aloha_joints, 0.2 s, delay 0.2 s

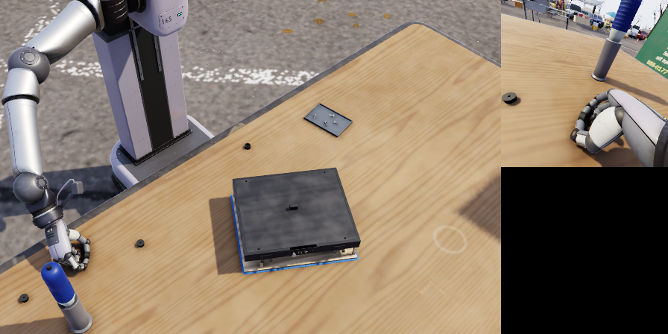R joints 85 77 66 53 -37 -29 -1, 526 -550 759, 30 43 -85, 77 -63 -5, 6, tips 15 26 90, 15 51 91, 5 37 57, -8 35 51. Torso joints 660. Base. Camera 1203 -682 1788, -47 43 -77, 66 75 1
[1.485, 1.339, 1.161, 0.929, -0.651, -0.506, -0.026, 0.07, 0.015, 0.026, 0.090, 0.015, 0.051, 0.091, 0.005, 0.037, 0.057, -0.008, 0.035, 0.051, 0.660, 0.000, 0.000, 0.000]

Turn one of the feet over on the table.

[1.488, 1.340, 1.158, 0.933, -0.657, -0.503, -0.021, 0.04, 0.015, 0.028, 0.090, 0.016, 0.048, 0.090, 0.005, 0.037, 0.058, -0.008, 0.035, 0.051, 0.660, 0.000, 0.000, 0.000]
